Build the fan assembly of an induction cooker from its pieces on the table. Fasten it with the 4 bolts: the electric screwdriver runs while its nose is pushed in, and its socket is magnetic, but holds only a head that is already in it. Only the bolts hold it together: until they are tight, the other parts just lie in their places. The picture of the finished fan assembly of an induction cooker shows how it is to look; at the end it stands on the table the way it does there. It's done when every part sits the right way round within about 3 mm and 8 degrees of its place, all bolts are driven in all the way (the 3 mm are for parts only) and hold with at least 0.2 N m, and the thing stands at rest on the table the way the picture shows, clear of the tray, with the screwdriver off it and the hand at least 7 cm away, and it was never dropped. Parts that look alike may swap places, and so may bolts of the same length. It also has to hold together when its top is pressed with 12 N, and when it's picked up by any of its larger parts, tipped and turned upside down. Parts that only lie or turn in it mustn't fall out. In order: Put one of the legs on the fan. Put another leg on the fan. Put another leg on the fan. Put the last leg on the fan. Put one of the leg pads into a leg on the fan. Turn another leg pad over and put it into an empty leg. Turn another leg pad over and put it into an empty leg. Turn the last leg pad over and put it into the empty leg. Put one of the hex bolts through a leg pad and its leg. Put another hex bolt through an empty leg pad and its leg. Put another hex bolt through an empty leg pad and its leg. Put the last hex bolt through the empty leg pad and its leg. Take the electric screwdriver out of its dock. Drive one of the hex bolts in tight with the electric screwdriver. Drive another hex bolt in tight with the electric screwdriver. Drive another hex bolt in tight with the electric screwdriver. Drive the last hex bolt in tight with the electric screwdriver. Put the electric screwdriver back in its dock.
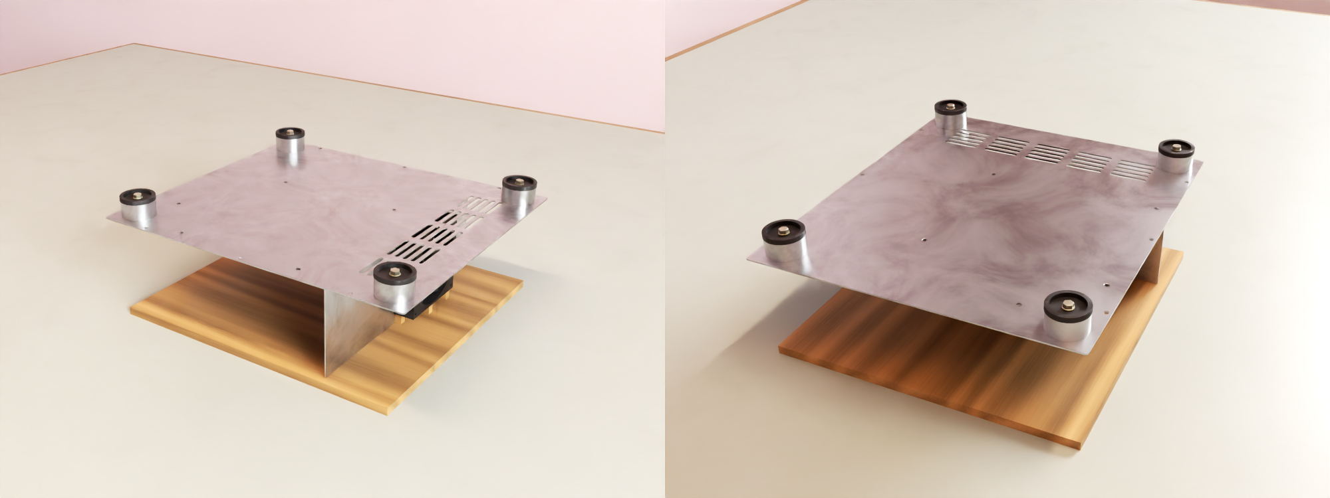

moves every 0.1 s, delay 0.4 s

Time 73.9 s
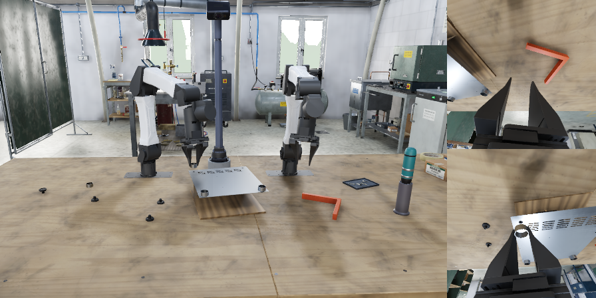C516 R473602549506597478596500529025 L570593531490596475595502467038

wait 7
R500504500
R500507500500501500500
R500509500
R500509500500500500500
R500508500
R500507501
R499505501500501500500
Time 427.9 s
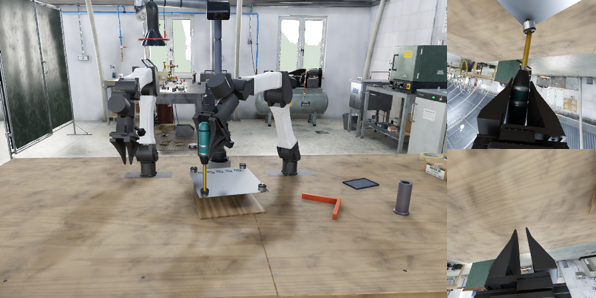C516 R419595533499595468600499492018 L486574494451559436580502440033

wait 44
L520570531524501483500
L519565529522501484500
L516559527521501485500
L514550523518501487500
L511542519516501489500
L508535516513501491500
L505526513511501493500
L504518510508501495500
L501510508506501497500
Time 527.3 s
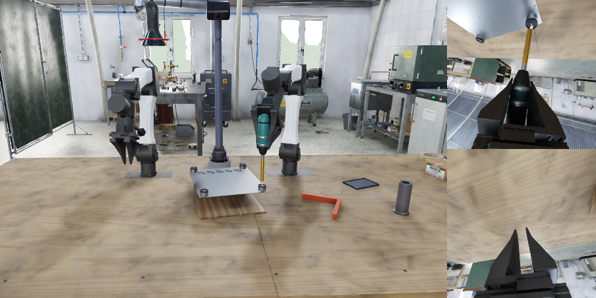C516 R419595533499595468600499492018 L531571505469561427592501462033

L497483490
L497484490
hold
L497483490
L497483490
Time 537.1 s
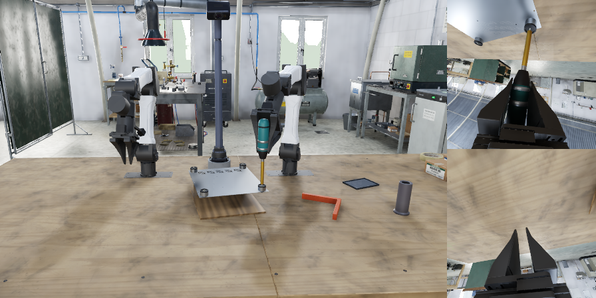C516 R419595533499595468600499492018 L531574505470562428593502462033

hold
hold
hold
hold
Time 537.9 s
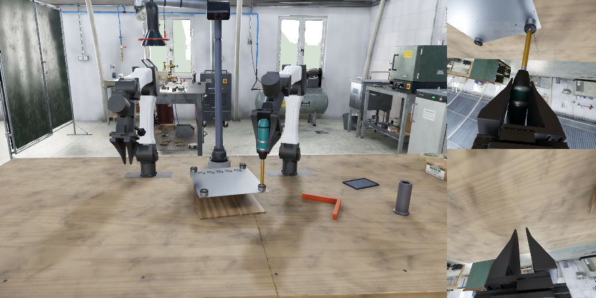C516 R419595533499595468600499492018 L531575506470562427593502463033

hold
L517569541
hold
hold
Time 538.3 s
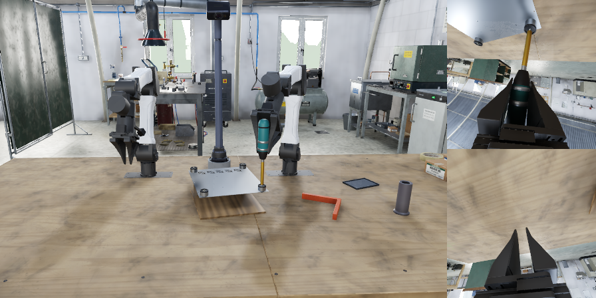C516 R419595533499595468600499492018 L531575506470562427593502463033

hold
L517569541
hold
L518569541
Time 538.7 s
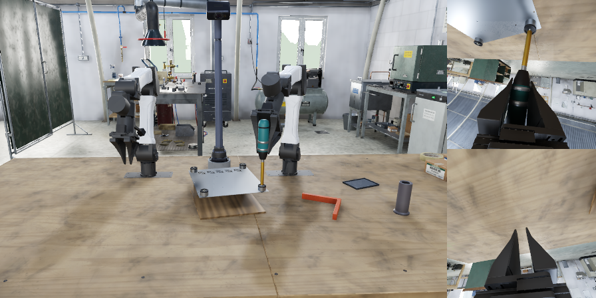C516 R419595533499595468600499492018 L531575506470562427593502463033

hold
hold
hold
hold
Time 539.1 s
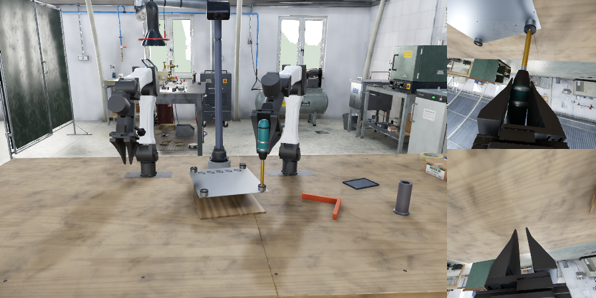C516 R419595533499595468600499492018 L531575506470562427593502463033

hold
hold
hold
hold
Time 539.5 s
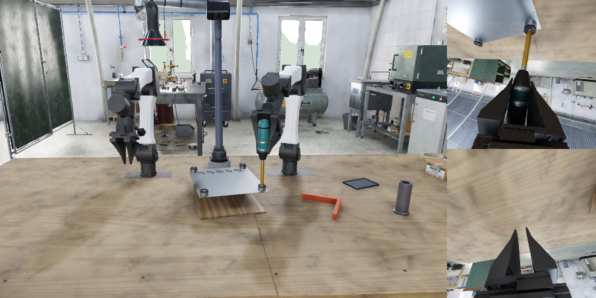C516 R419595533499595468600499492018 L531575506470562427593502463033

hold
hold
hold
hold
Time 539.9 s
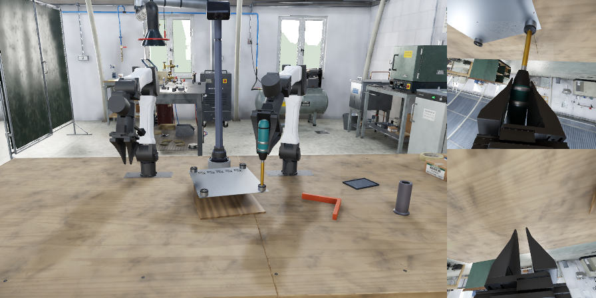C516 R419595533499595468600499492018 L531575506470562427593502463033

hold
hold
L518568541
hold
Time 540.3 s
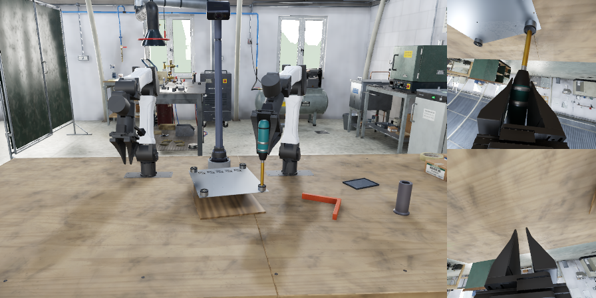C516 R419595533499595468600499492018 L531576506470562427593502463033

hold
hold
hold
hold
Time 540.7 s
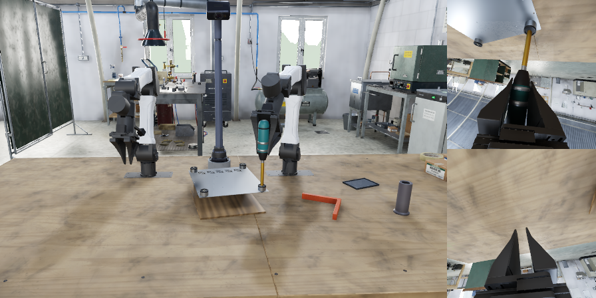C516 R419595533499595468600499492018 L531576506470562427593502463033

hold
hold
hold
L517567541
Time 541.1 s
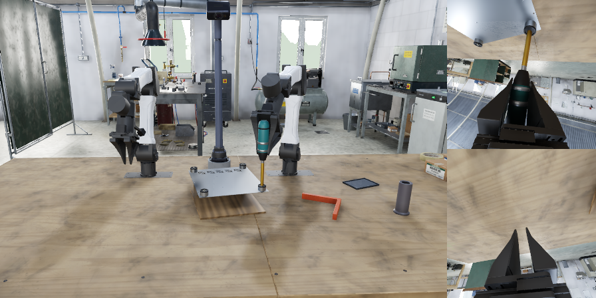C516 R419595533499595468600499492018 L531576506470562427593502463033

hold
L518567541
hold
hold
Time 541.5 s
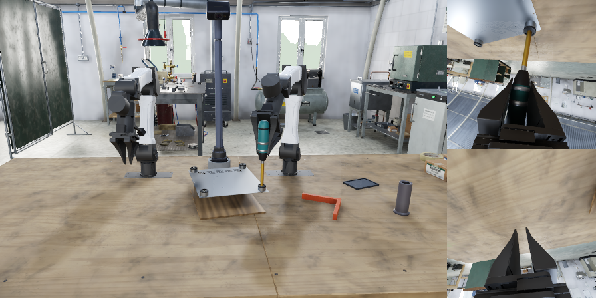C516 R419595533499595468600499492018 L531576506470562427593502463033

hold
hold
L518567541
hold
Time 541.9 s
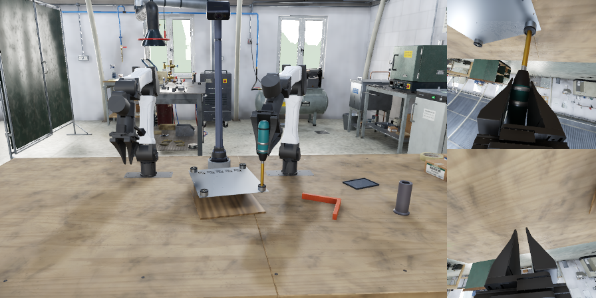C516 R419595533499595468600499492018 L531576506470562427593502463033

hold
hold
hold
L517568542
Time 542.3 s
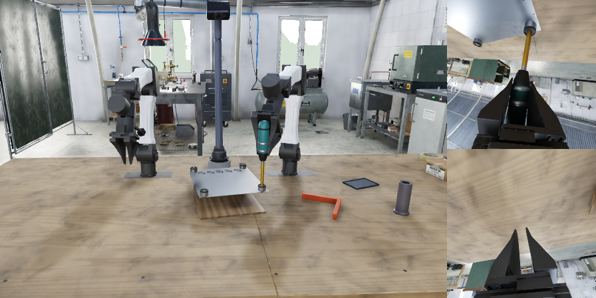C516 R419595533499595468600499492018 L531576505470562427593502463033

hold
hold
hold
hold
hold
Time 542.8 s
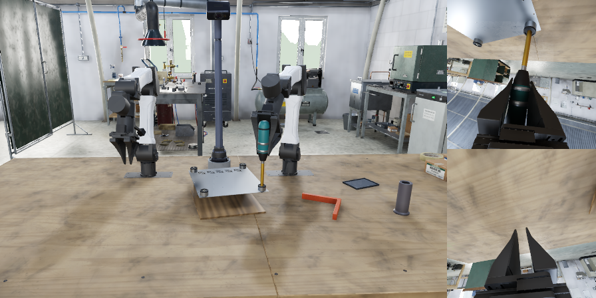C516 R419595533499595468600499492018 L531576506470562427593502463033

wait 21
L517566540
L514557534525501489500
L511547526520501491500
L509536520516500493500
L506526515512501495500
L506520513507500497500
L504517512503501498500
L506517512502500499500
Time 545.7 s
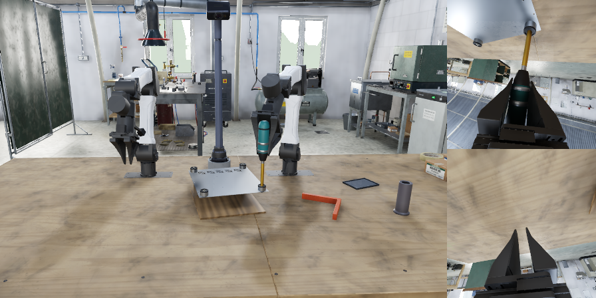C516 R419595533499595468600499492018 L531575505470561427593502463033

L506518513501500499500
L505518514501501499500
L507518513500500499500
L506519514500501499500
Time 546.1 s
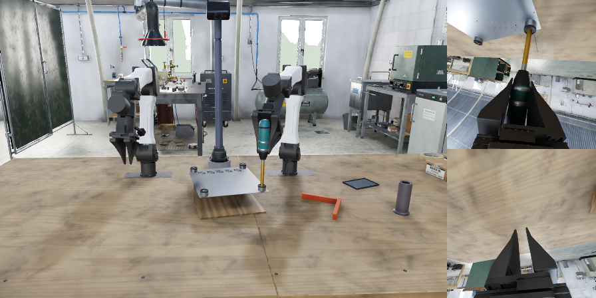C516 R419595533499595468600499492018 L531574506469558425593502463033

L507519514499500500500
L505520514499500500500
L506520513499500500500
L506519512499500500500
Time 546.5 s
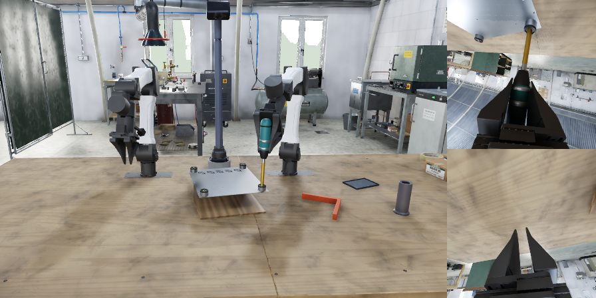C516 R419595533499595468600499492018 L533574508467550420593502463033

L505519512499500500500
L505519512499500500500
L505519511499500500500
L505519510499500500500
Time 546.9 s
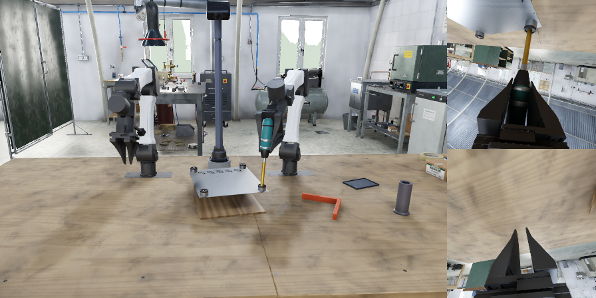C516 R419595533499595468600499492018 L534575511465540416593503462033

L505519510499500500500
L504518509500500499500
L503516507500500499500
L502505502499500500500
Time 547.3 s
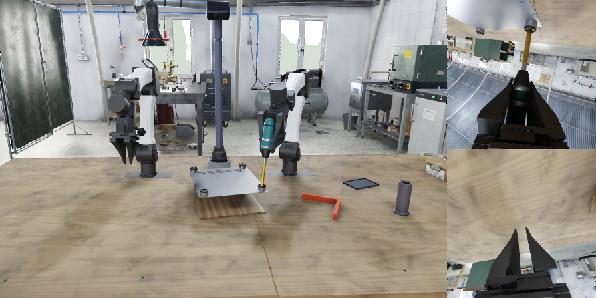C516 R419595533499595468600499492018 L535575513464531412593503462033

L500492497496500501500
L497483495494500502500
L497475492492500503500
L497470491491500503500
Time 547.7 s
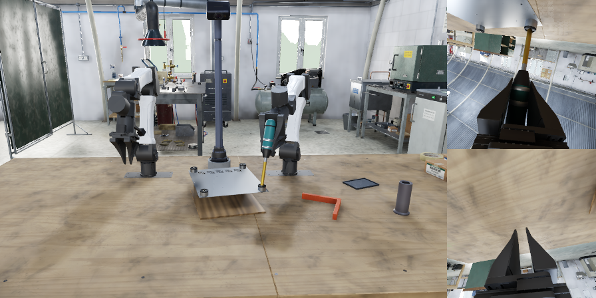C516 R419595533499595468600499492018 L535575515463526411593503462033

L495466490489501504500
L496463490
L496460491
L496458492
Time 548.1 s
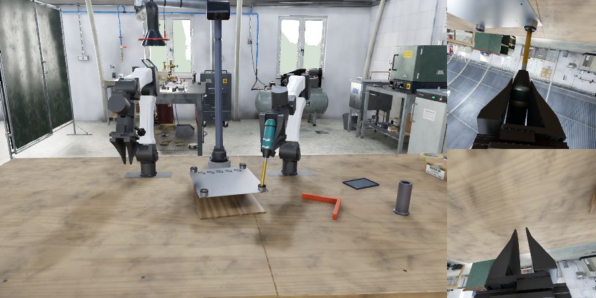C516 R419595533499595468600499492018 L535575515463526411593503462033

L496457491488500504500
L500457489489499504500
L507456485491496504500
L520456478493492503500
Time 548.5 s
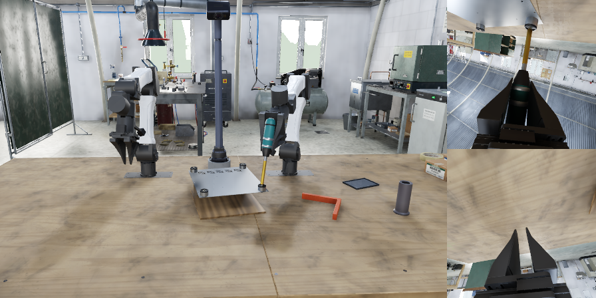C516 R419595533499595468600499492018 L535573514463525411593503462033

L533457470494488502500
L544460466494485501500
L550462465495483500500
L555464467496483500500
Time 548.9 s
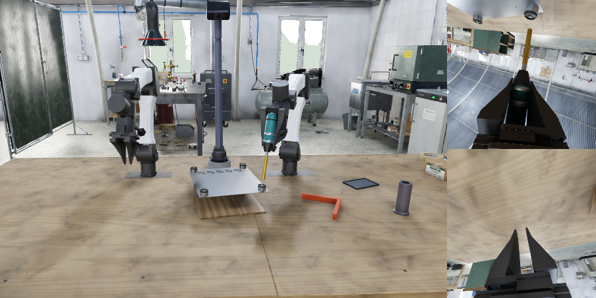C516 R419595533499595468600499492018 L537569512465526410594503465033

L559465470496483500500
L560467473495483500500
L561468476496483499500
L562469479496484499500
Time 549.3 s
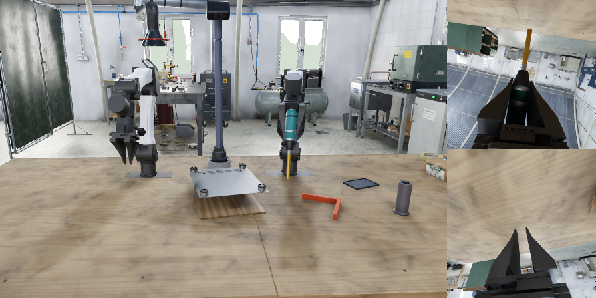C516 R419595533499595468600499492018 L557565501487534407599502487033

L564469483496484499500
L565470488496484499500
L566471491496484499500
L564473495496485499500
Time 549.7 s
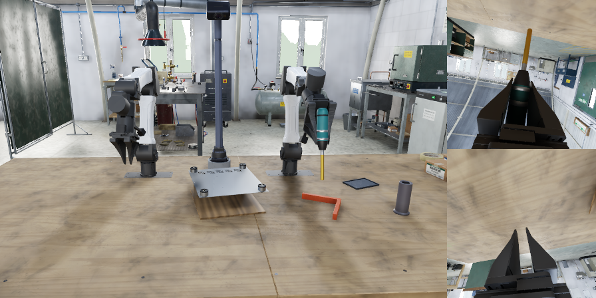C516 R419595533499595468600499492018 L577563495506541409600501507033

L565475497496485498500
L565476501496485498500
L564476504497485498500
L563476509497486498500
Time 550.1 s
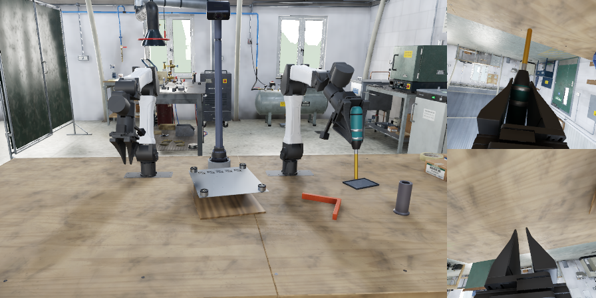C516 R419595533499595468600499492018 L604562493527548416595500530033

L563477512497486498500
L559479514497486497500
L551482513496488497500
L538488510495492496500
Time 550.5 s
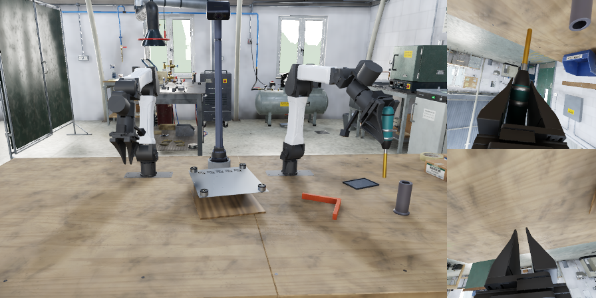C516 R419595533499595468600499492018 L627563497541554427587500549033

L525495506494495495500
L516504500
L509513496493500495500
L505513494
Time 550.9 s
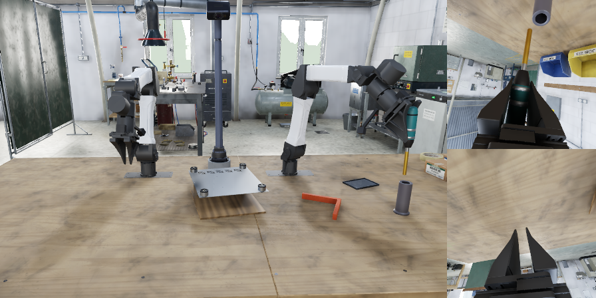C516 R419595533499595468600499492018 L645564505551559437579499562033

L506509494
L508505493491500494500
L508504492492500494500
L509499491
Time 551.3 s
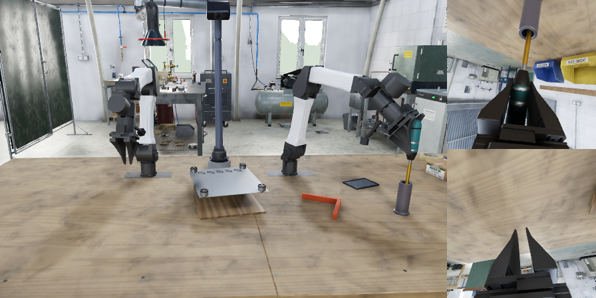C516 R419595533499595468600499492018 L648576506551560439577499563033

L509496491
L508491491
L508487491
hold
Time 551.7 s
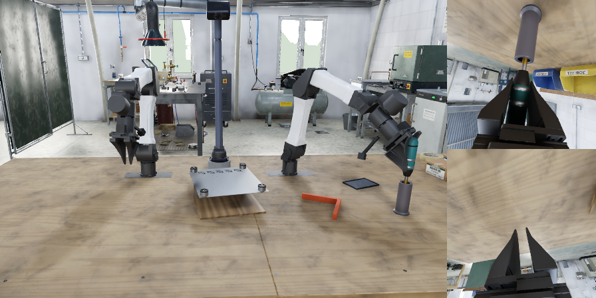C516 R419595533499595468600499492018 L648589506551561439577499563033

hold
hold
hold
hold
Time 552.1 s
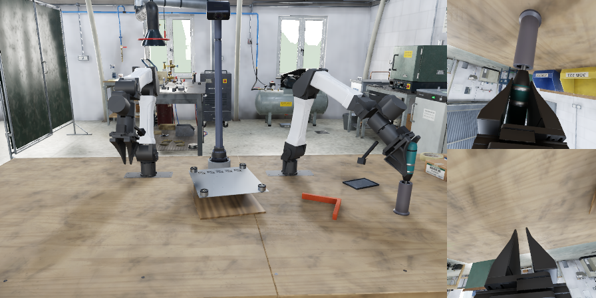C516 R419595533499595468600499492018 L648592506551560438577499563033

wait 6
L508483491493500495500
L507485490491500495500
L506487489490500495500
L506488490491500494500
L507486491
L508483491492500493500
L507487493494500495500
L503498498497499499500
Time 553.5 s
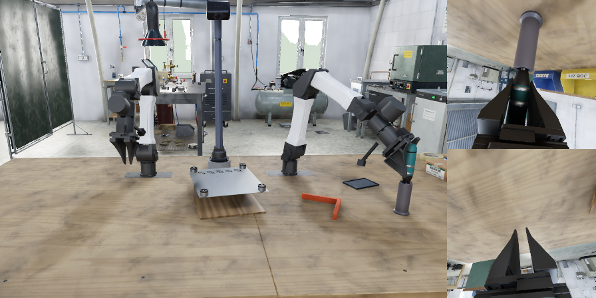C516 R419595533499595468600499492018 L647594506551559437578501563033

L500502499499499500500
L500502500
hold
hold
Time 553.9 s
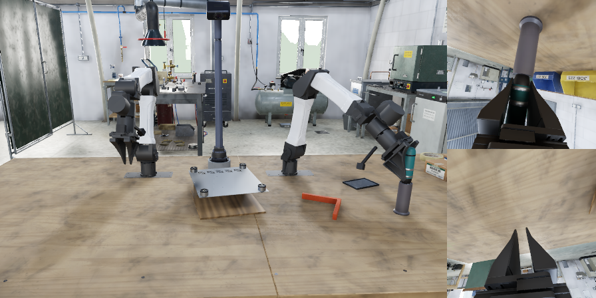C516 R419595533499595468600499492018 L647596506551558437578500563033

hold
hold
L500502500500500500527
hold
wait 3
